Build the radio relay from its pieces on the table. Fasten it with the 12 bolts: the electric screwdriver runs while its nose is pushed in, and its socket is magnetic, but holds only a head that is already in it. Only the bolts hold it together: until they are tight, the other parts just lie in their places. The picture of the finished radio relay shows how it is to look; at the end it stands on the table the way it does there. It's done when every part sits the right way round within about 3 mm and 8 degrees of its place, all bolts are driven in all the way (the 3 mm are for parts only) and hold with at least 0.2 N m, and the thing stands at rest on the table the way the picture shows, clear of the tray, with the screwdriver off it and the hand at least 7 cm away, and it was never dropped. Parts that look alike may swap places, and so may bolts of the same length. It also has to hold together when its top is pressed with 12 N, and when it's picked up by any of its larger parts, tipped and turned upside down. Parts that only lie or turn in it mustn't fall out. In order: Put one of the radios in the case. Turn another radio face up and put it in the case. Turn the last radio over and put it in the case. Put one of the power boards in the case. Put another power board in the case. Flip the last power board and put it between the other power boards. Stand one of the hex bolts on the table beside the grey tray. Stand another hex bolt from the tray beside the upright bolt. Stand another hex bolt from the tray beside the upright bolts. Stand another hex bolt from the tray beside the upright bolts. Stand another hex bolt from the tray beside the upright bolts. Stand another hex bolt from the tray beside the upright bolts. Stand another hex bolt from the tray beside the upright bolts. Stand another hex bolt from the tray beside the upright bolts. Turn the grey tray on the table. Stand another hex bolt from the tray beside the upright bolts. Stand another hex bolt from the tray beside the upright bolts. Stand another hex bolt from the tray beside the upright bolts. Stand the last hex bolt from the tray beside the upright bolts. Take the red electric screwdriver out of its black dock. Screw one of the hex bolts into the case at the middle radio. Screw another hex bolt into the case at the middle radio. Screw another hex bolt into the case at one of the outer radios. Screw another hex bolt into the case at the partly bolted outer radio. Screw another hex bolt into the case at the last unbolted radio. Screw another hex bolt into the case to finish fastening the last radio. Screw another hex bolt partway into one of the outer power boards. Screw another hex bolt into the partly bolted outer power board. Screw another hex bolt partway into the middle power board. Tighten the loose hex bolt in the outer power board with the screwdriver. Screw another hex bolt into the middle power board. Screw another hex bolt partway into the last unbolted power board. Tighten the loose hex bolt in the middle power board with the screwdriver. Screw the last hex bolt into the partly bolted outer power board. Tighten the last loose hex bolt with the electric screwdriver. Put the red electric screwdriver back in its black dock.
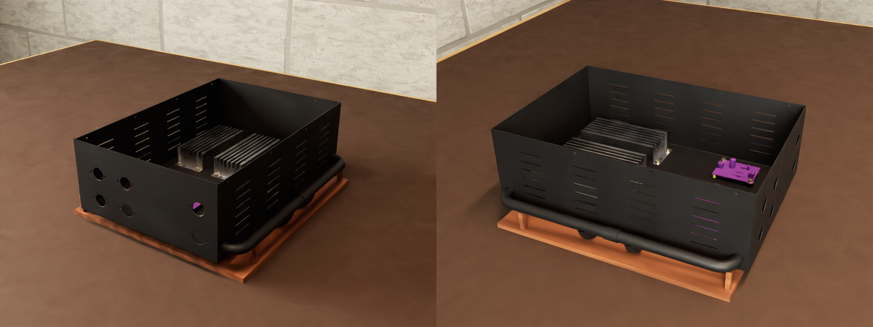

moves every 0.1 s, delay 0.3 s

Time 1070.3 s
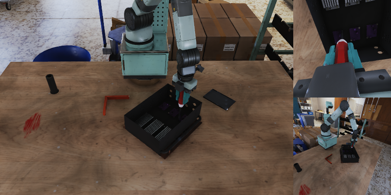C543 R543687444500600501426499568027e526563489

hold
R500503500
R500503500
hold
hold
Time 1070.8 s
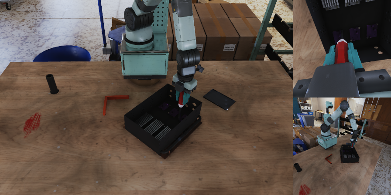C543 R543688444500600502426499568027e526564489

hold
hold
R500500500
R500499500
R500499500
